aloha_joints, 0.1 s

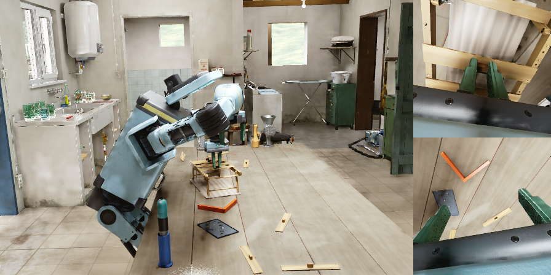R joints 147 44 -85 118 -62 101 -52, 398 -176 1062, 0 -1 -100, 77 64 -1, 110. L joints 125 22 -91 129 -86 88 33, 333 48 888, 0 0 -100, -96 -29 0, 17. Torso joints 350. Base. Camera 277 -1836 1416, 1 98 -20, 100 -1 -3
[2.187, 0.390, -1.587, 2.250, -1.508, 1.536, 0.580, 0.15, 2.563, 0.763, -1.479, 2.054, -1.086, 1.769, -0.913, 1.00, 0.350, 0.000, 0.000, 0.000]

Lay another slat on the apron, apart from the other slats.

[2.186, 0.389, -1.588, 2.251, -1.510, 1.536, 0.581, 0.27, 2.563, 0.763, -1.479, 2.053, -1.086, 1.769, -0.913, 1.00, 0.350, 0.000, 0.000, 0.000]
